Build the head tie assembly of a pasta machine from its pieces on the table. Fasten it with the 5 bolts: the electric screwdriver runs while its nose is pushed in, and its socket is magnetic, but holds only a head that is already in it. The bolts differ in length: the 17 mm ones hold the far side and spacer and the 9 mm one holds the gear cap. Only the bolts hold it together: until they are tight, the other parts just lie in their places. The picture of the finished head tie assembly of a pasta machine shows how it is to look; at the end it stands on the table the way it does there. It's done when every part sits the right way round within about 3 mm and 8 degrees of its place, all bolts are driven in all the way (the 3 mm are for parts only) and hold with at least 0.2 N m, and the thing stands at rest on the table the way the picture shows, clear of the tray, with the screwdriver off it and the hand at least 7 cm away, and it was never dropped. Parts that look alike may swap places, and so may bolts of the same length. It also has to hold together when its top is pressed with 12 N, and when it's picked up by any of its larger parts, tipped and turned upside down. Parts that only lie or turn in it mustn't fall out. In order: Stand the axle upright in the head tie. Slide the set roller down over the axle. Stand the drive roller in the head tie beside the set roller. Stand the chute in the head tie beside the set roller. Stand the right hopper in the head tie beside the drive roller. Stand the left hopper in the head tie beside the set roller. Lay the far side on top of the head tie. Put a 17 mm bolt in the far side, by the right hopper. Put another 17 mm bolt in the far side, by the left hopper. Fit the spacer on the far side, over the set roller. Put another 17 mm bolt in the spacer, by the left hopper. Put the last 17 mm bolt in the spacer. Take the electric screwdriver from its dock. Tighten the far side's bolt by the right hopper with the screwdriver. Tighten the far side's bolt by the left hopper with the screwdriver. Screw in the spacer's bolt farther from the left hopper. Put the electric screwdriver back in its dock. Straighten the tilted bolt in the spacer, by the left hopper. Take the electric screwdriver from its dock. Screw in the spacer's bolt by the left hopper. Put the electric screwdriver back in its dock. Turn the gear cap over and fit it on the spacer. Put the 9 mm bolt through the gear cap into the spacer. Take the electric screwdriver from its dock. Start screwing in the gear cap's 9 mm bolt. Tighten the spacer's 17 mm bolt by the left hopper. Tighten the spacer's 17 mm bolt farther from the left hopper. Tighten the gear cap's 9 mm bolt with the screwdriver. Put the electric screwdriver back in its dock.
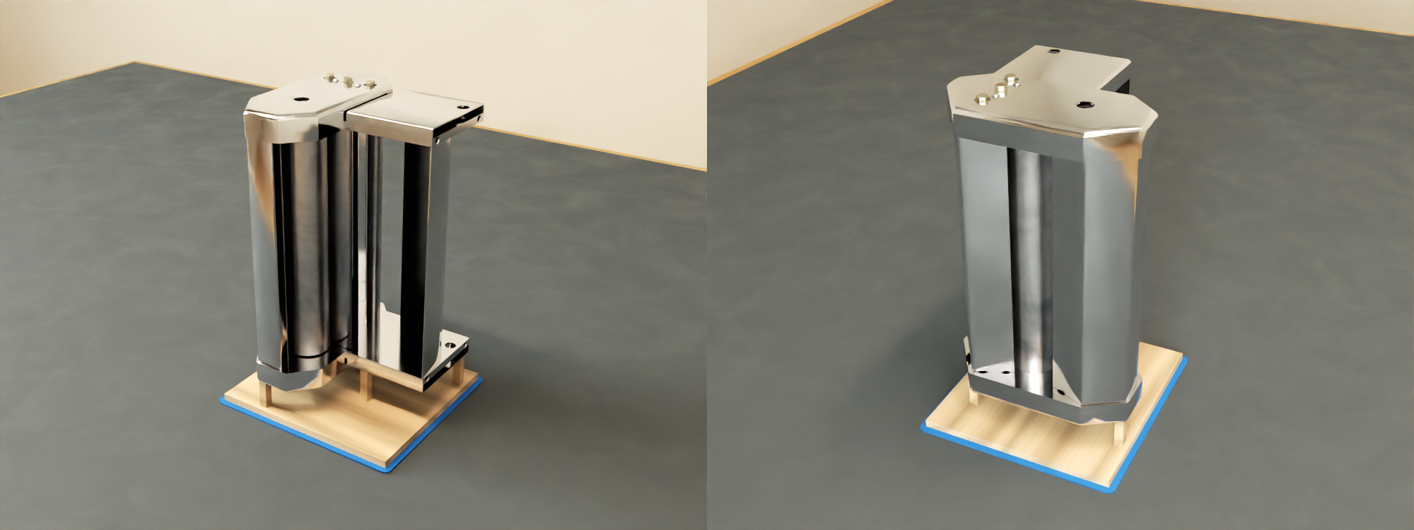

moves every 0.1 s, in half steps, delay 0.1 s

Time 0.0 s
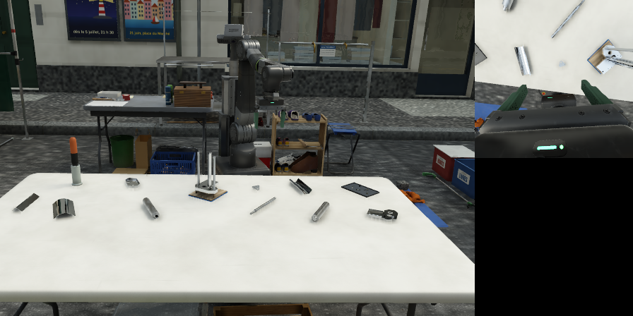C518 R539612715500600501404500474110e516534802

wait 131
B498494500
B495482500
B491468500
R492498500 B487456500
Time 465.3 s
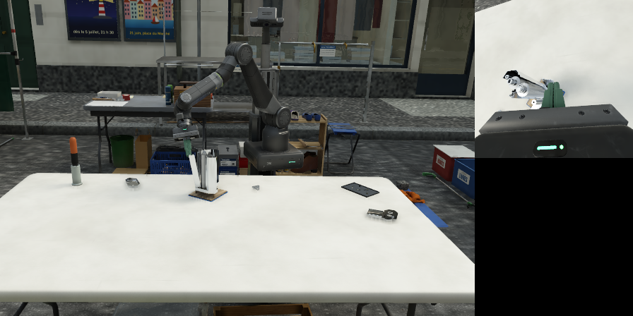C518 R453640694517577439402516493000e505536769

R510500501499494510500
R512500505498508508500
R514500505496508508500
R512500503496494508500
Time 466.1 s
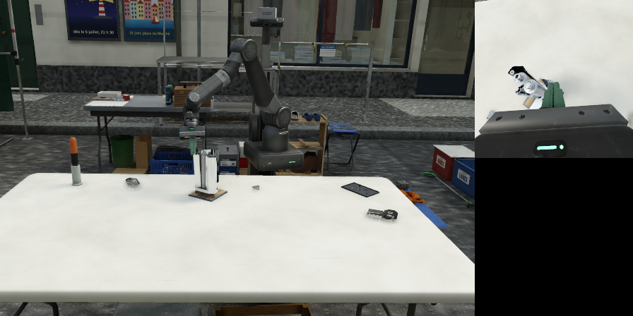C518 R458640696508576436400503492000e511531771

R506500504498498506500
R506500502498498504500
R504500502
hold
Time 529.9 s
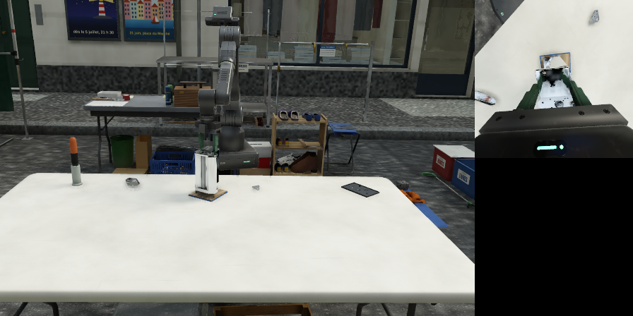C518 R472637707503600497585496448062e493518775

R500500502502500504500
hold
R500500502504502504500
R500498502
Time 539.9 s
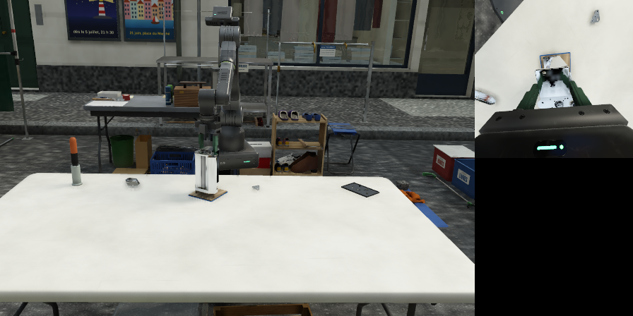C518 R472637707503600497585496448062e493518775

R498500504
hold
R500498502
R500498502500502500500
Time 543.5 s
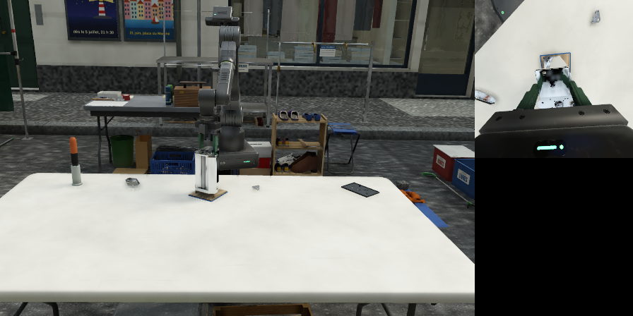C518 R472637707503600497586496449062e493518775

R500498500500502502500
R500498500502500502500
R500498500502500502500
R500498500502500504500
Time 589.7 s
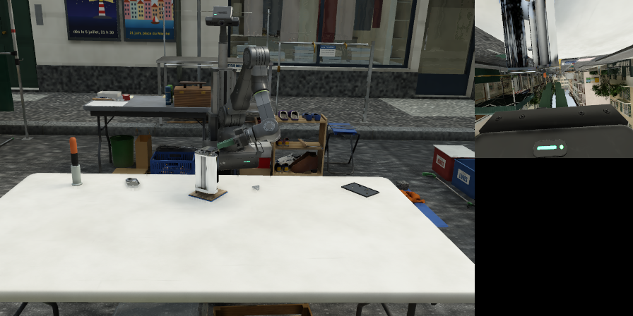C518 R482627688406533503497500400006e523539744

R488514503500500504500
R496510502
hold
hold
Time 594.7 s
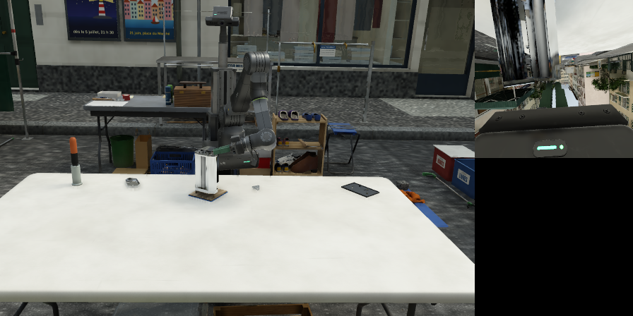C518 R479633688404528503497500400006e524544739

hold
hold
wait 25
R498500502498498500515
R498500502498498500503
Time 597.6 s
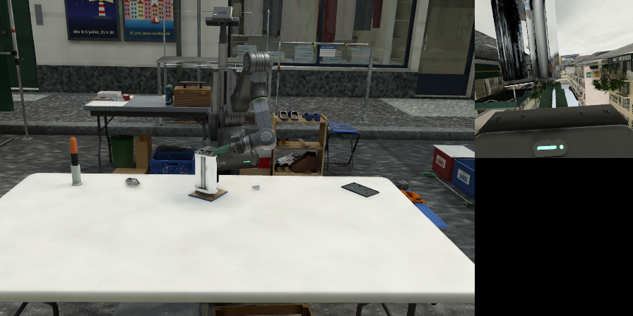C518 R479633688404528503497500400006e524544739

R498498502500500500500
hold
hold
hold
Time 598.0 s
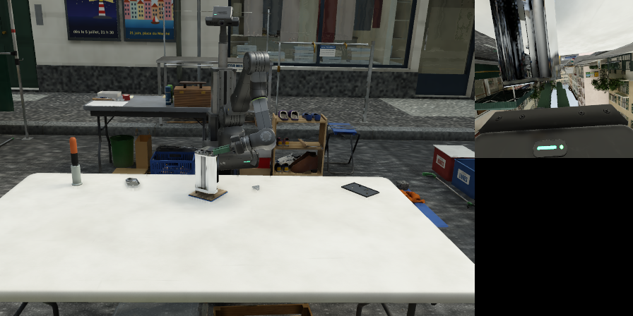C518 R479633688404528502497499400008e524544739

hold
hold
R500500502500500500503
hold
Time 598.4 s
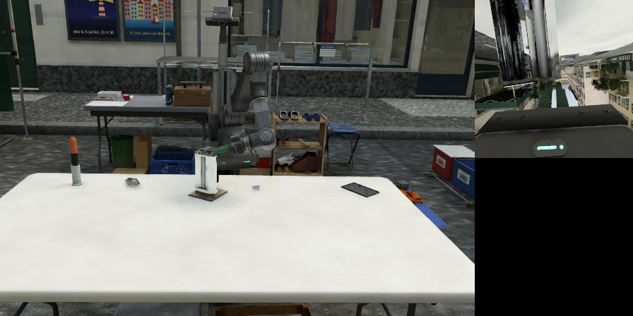C518 R479633688404528502497499400008e524544739

R500492502
R502480502
R510474501500500498534
R522472501500500492500
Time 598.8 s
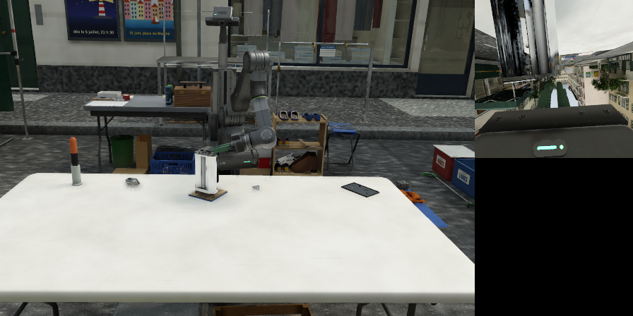C518 R479631688404528502497499400022e523543740

R534474502499500484500
R548484501499500478500
R550494501499500480500
R546500499499500488500
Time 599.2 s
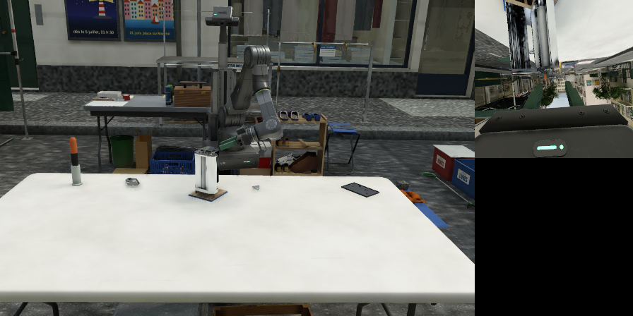C518 R489627688409541502497499400045e525537748

R530500502500500494500
R514498501
R502498502
hold
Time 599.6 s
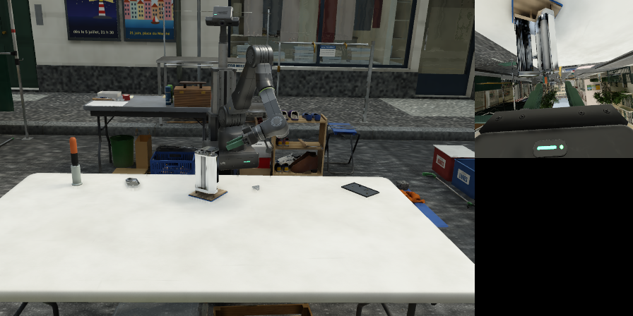C518 R494627688410543502497499400045e527537749

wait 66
R498498502500500500497
R502500502494502498507
R506502504488504495500
R514504505484506493500
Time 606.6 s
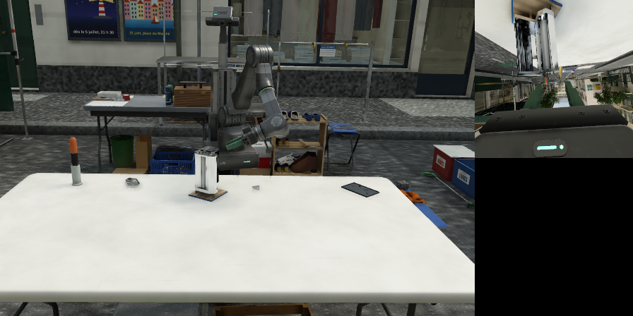C518 R494627688410544502497497400045e527537749

R522504507479508491500
R535506508475512488500
R543508509471514486500
R549512511471516486500
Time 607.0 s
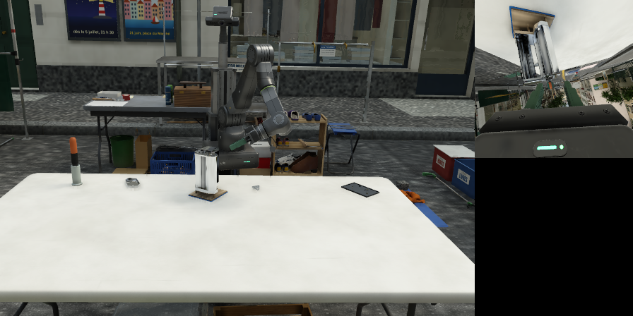C518 R499628689413550500490483402042e529536751

R553512513471516486500
R557512510471518484500
R561512510471518484500
R563514512471518484500
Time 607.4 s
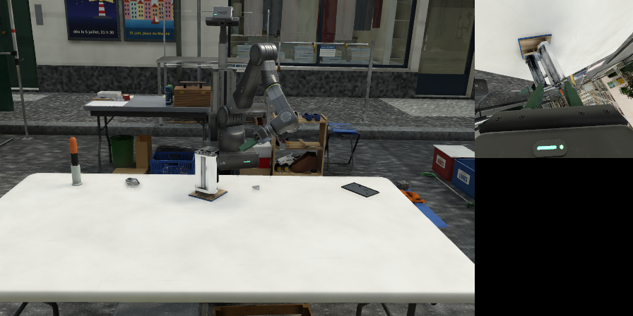C518 R510631691419559498475463410042e532535754

R563514514471520484500
R565512514473522484500
R565514514475522484500
R567514514475522482500
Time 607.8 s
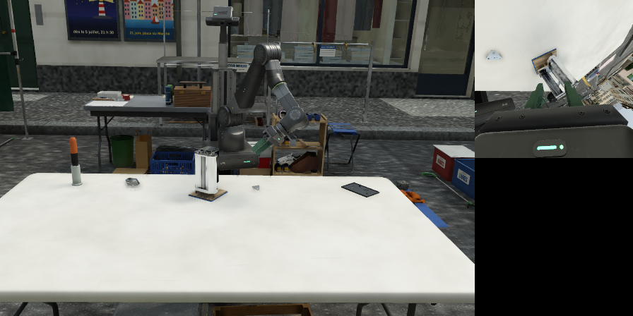C518 R525634693426567496458449425042e537535758

R569514514475522482500
R569514516477522481500
R569516516477524481500
R571514516477524481500
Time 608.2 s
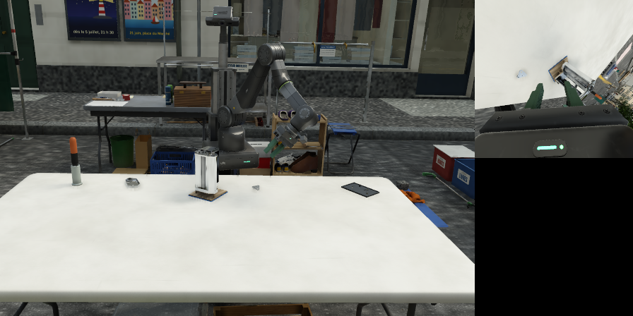C518 R542638697436576494437443447042e543536762

R571514514479524483500
R571516514481526483500
R571516514481528481500
R571516516481528479500
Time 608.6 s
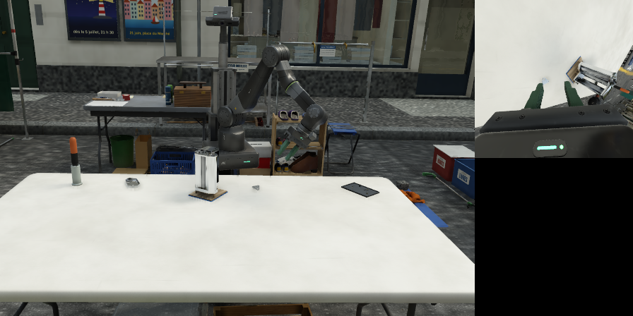C518 R556641699443582493424444466042e548538763

R573516515483526481500
R573516513483526481500
R573516513485528481500
R573516515485530479500
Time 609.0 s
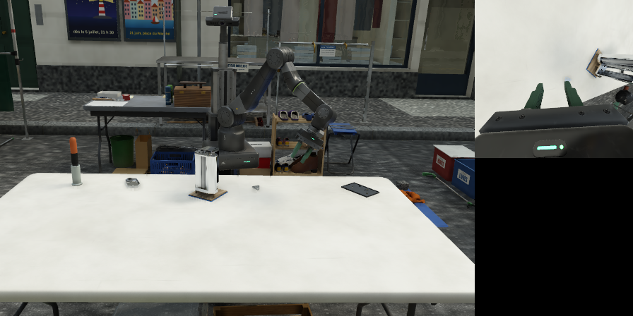C518 R572645702453588492412453491042e553540765

R573518515487530481500
R573516515489530481500
R573516515489530481500
R573514515489530481500
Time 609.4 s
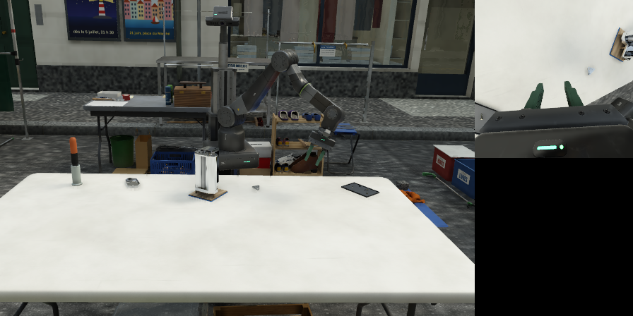C518 R591649705465594492407467519042e560544767

R571514516491530481500
R571516516493532478500
R571518516493532480500
R571516516495532480500
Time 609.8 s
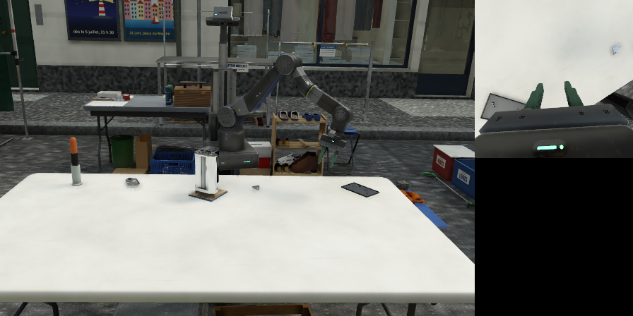C518 R607653709477597493411482543042e565548768

R571518516497532480500
R569518514497532480500
R567518514497532480500
R567518516499532482500
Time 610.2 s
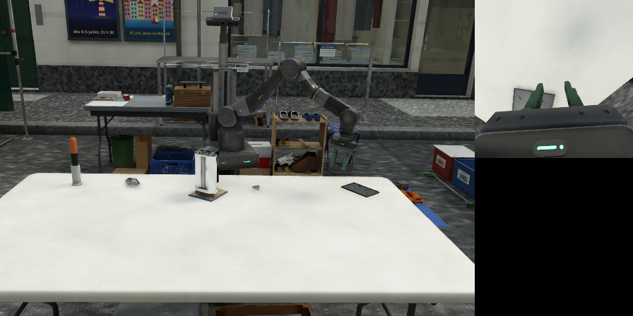C518 R623657712489599494423495564042e570553769

R567518516501534482500
R567518516503534482500
R563518516503532482500
R561520514503532482500
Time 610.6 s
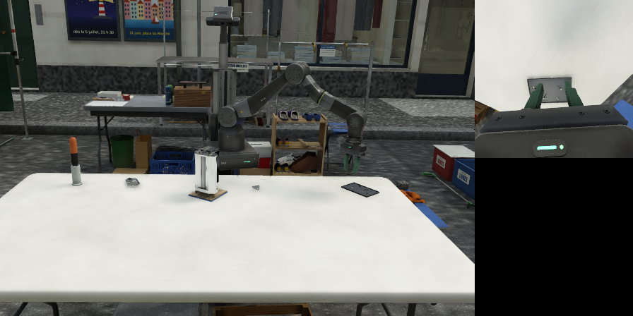C518 R636661714499600496439503579042e575558769

R559520512505534482500
R557520512507534482500
R551522513509532483500
R545524513509530483500
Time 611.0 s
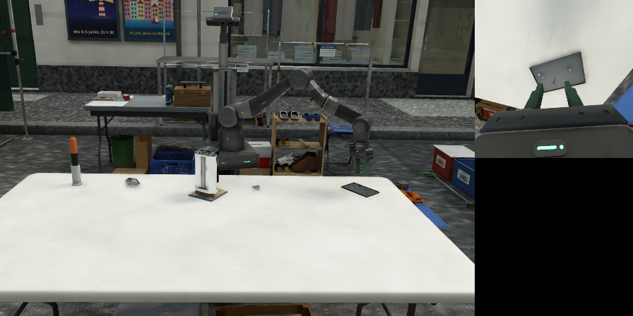C518 R650666717511599498462506592042e579564769

R539524512509530483500
R531522508509528485500
R520520505507524490500
R510520503505516492500
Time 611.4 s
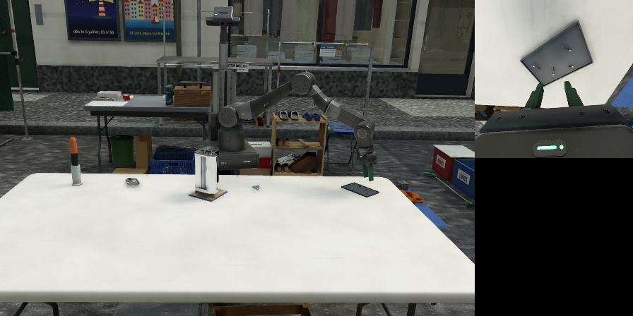C518 R659672719522597502486502599042e582570768

R504522504504510494500
R500516502
R498506502502502500500
hold
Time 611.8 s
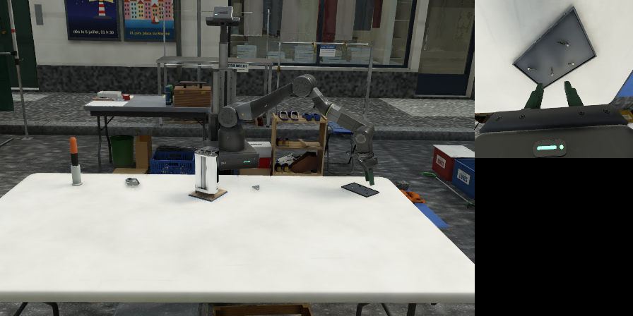C518 R660677720526597502493500600042e583572768

hold
R498496500
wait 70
R498498502500500498471
R498500500
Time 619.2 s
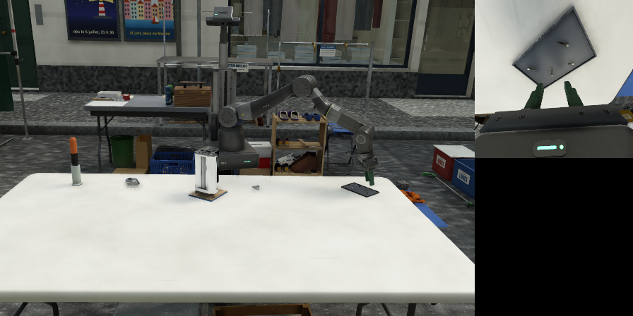C518 R661677720526597503493499600042e583572768

R496502498498502500500
R496502498
R496502498498502498500
R496504498
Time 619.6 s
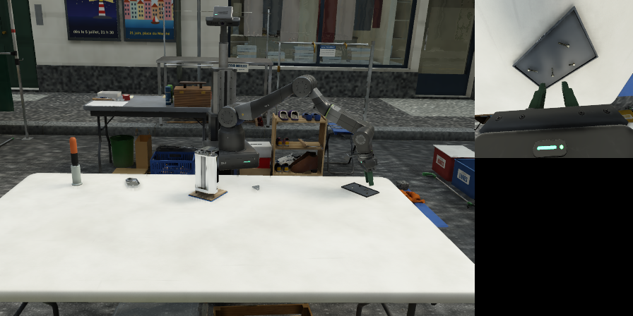C518 R660677719526597502494500600014e583572768

R498506500500502500500
R498510502
R498510502
R498508500
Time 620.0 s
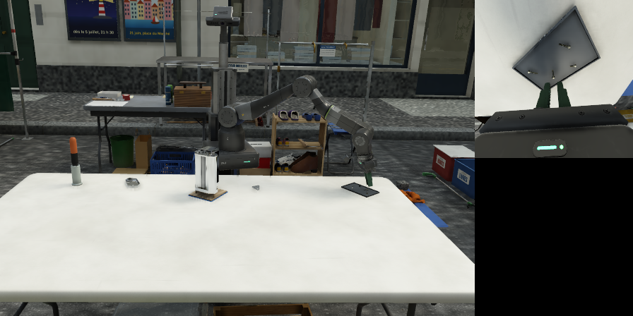C518 R660680719526597501495500600013e583573767

R498508500
R498508502
R498510502
R500508500
